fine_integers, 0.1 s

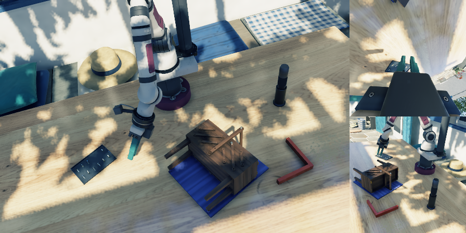R 326 -197 108, 12 -46 -88, 83 -45 34, 12. Camera 971 -83 947, -67 5 -74, 24 96 -14
32630,-19677,10780,23268,12869,-1665,1204

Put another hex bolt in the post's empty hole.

29957,-23919,9081,26030,10952,-1409,1204
